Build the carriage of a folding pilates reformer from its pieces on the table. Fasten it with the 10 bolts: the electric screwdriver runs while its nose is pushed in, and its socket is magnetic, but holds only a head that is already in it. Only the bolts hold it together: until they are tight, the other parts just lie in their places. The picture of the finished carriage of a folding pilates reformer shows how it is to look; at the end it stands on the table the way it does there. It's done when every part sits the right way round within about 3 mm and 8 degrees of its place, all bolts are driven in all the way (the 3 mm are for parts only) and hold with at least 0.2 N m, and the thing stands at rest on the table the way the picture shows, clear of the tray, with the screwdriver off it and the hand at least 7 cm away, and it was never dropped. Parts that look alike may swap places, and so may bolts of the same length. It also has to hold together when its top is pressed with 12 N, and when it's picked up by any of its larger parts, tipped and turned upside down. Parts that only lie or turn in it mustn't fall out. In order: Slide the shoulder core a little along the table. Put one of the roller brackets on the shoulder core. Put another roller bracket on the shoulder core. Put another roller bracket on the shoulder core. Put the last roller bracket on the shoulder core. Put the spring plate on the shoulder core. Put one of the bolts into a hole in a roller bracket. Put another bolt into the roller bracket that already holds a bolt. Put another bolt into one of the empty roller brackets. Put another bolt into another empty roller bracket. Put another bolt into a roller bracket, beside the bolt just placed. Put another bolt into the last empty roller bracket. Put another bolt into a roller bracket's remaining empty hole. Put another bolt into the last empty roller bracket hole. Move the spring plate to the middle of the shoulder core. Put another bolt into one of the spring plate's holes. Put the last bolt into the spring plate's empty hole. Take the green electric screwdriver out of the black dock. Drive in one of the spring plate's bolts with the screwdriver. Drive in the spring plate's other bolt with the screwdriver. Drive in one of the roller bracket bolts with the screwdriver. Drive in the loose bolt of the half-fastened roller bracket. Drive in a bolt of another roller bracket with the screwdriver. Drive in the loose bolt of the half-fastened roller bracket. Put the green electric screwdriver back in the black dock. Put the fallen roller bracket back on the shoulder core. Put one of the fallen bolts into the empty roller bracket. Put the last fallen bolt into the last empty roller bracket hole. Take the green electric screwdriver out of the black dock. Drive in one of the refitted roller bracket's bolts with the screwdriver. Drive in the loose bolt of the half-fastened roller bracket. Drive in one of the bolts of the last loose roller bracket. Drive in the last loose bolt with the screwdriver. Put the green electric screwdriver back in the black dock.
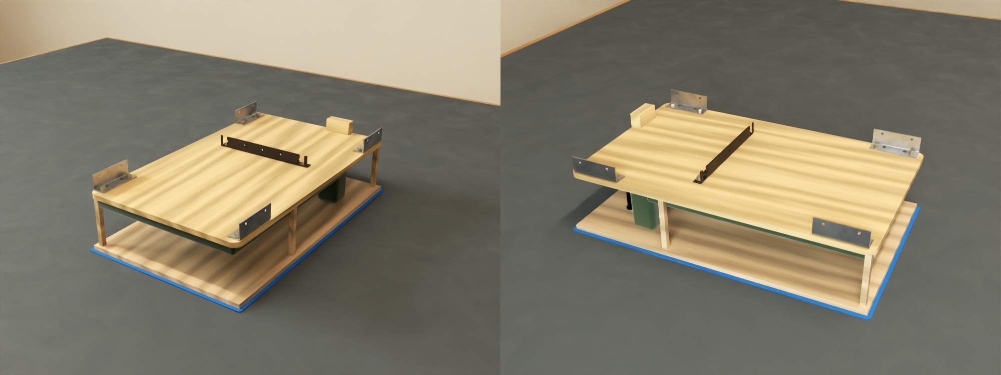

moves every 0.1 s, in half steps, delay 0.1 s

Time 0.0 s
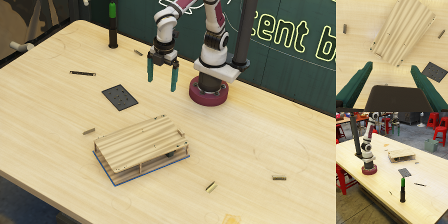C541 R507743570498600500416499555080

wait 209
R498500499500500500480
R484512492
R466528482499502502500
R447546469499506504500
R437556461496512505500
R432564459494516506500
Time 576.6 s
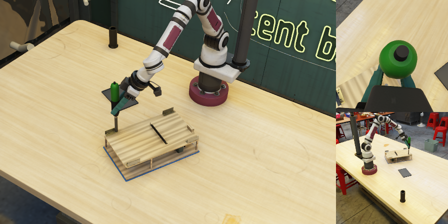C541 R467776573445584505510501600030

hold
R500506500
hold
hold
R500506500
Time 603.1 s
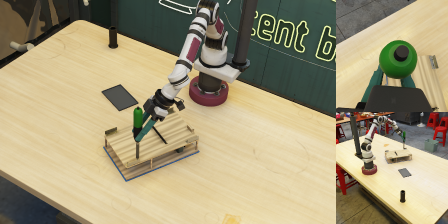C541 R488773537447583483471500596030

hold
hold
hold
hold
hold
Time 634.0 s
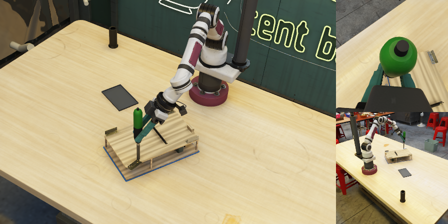C541 R489773537445583489483501599030

hold
R500496500
hold
hold
hold
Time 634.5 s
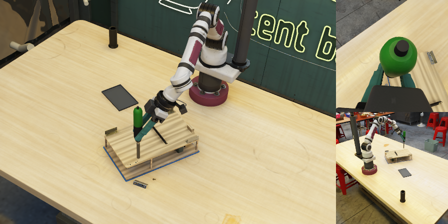C541 R489772537445583489483501598030

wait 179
R507490505
R519476511
R541470523499498502500
R567476538499496502500
R584484551501494503500
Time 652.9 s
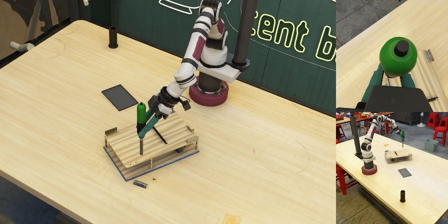C541 R493768539444582488482502598030

R590490553501492503500
R590494553501492503500
R590500553502494501500
R589506555502494501500
R589510555499494502500
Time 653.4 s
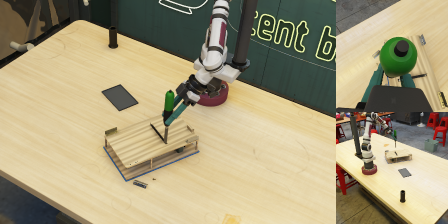C541 R515766552442580484475502597030

R582514550499494502500
R566520540
R544522526503498499500
R523520514
R511514506
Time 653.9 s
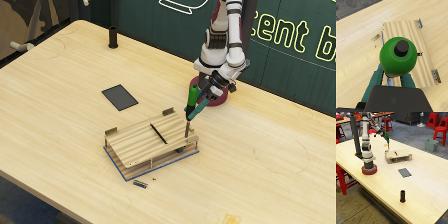C541 R533770563441579480471502596030

hold
R502502501
R500500500
hold
hold
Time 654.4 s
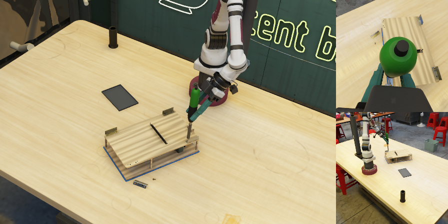C541 R534772564442579481471502596030

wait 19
R500500500500502500500
R500502500502508501500
R500506500502512501500
R500508500
R500508500
R500506500
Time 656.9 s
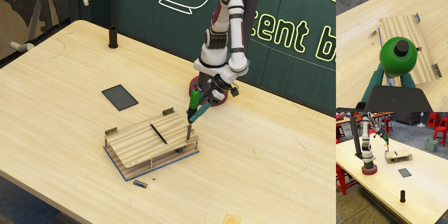C541 R535773564441579485476501597030

hold
R502500501
hold
hold
hold
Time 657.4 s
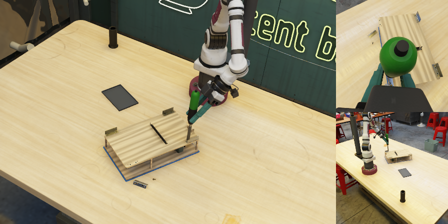C541 R535774564441579485476501597030

hold
hold
hold
hold
hold
hold
hold
R500500500499500502500
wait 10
R500500500
R500504500
R500508500
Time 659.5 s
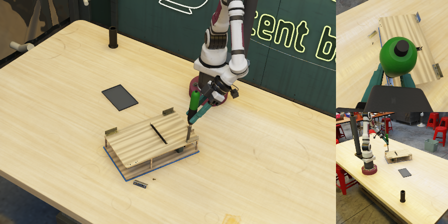C541 R535775564440579485476501597030

R496506499501500498500
R494504498501500496500
R492502497501502496500
R492502497501502496500
R494506498
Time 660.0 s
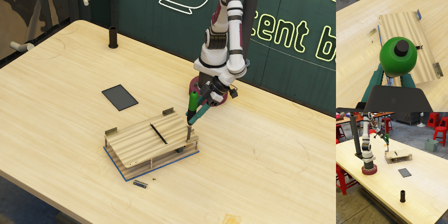C541 R534775563443581486477500597030

R496508499
R498508499
hold
hold
hold
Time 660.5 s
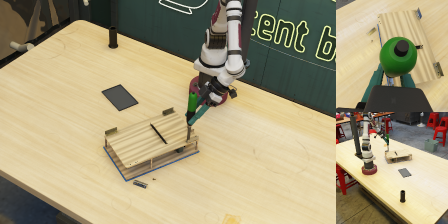C541 R534776563444582487477500597030

hold
hold
hold
hold
hold
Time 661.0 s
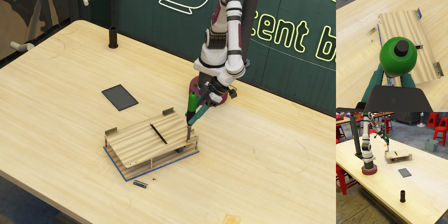C541 R534776563444582487477500597030

hold
hold
hold
hold
R497500501
R497498501
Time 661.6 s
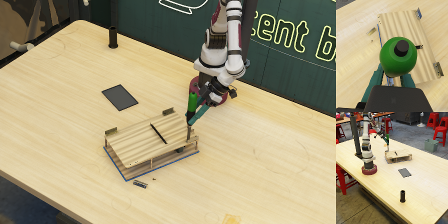C541 R534776563444582487477500597030

R498498499
hold
R498500499
hold
hold
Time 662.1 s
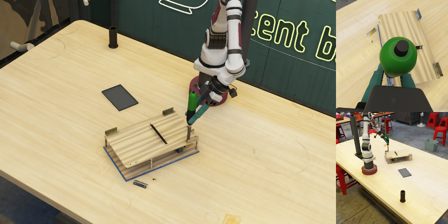C541 R534775563444582487477500597030

R498500499
R498498499
hold
R499498502
R500498500
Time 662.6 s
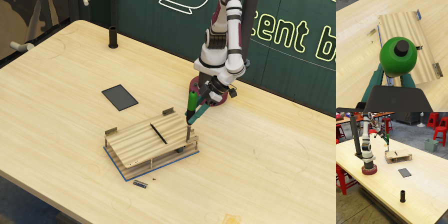C541 R533775563443581487477500597030

R500496500
hold
R500494500
hold
hold
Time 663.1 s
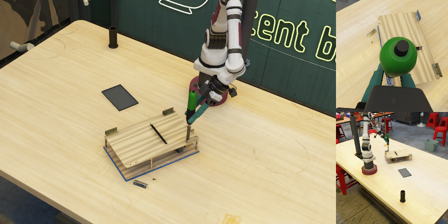C541 R533774563443581486477500597030

hold
hold
hold
hold
hold
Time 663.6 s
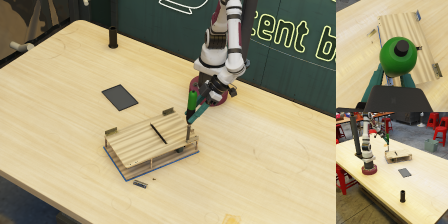C541 R533774563443581486477500597030

hold
hold
hold
R500496500
R500492500
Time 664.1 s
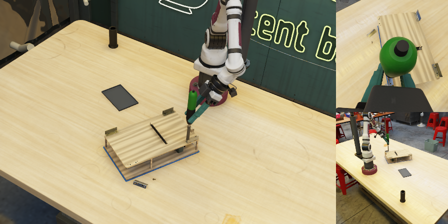C541 R533774563443581486477500597030

R502488501
R502488501
R500490500
hold
hold
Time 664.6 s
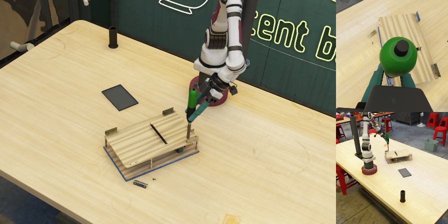C541 R533772563443581486477500597030

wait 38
R503492499500496500500
R504488499500492500500
R504494501498490499500
R502506501498492499500
hold
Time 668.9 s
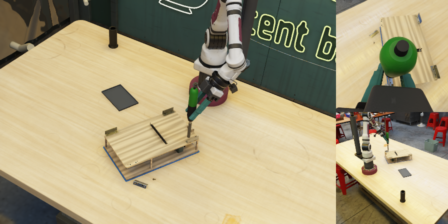C541 R534771563444581483473501596030

hold
hold
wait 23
R498502499
R496504501
R496504501
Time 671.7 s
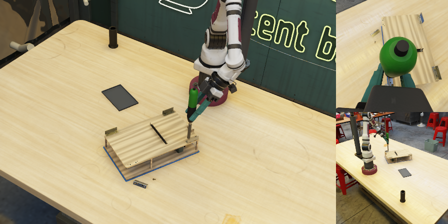C541 R534772563445581482471501596030

R496502501
R496504501
R497506501
R500506500
R500504500
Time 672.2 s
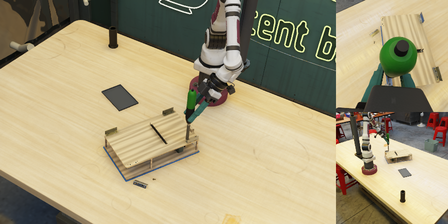C541 R533774563445581482471501596030

R500502500
hold
hold
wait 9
R500502500
R500504500
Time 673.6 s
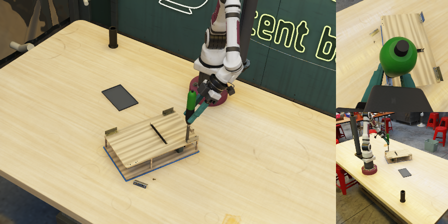C541 R533774563445581482471501596030

hold
R497502501
hold
hold
R498502499
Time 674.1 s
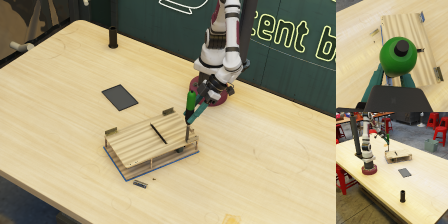C541 R532775563445581482471501596030

hold
R496502501
hold
hold
hold
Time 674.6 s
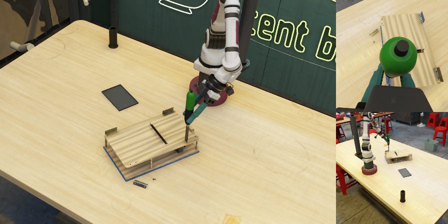C541 R532775563445581482471501596030

hold
hold
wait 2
R500498500
R500494500
R500490500
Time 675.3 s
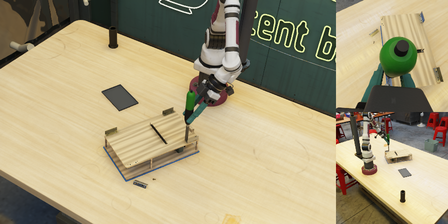C541 R532775563445581482471501596030

R502490501
R506490500
R509490499
R509492499
R508494501
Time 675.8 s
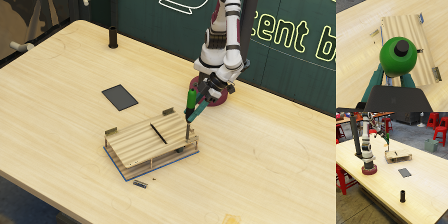C541 R533772563445581482471501596030

hold
hold
hold
hold
R500498500
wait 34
R500500500
R498502499
R498504499
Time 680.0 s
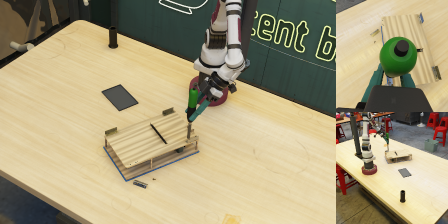C541 R534772563445581482471501596030

R498504499
R500504500
R500506500
R501506498
R501504498
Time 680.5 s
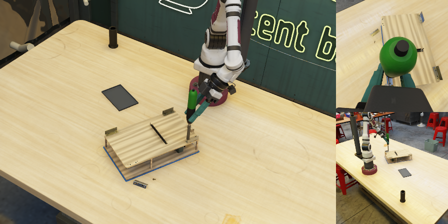C541 R533774563445581482471501596030

R500502500
hold
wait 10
R500500500
R500504500
hold
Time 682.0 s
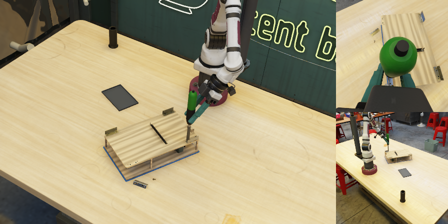C541 R533775563445581482471501596030

R498502499
hold
hold
R497502501
R496502501
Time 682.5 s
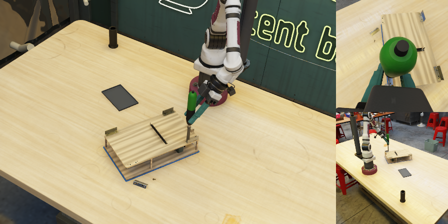C541 R533775563445582483471501596030

hold
R496500501
hold
hold
R498502499
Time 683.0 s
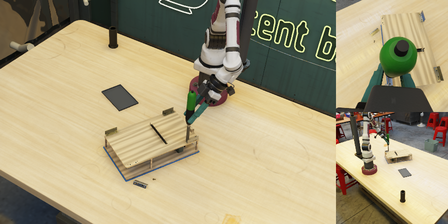C541 R533775563445582482471501596030

hold
hold
R498500499
R498496499
R498494499
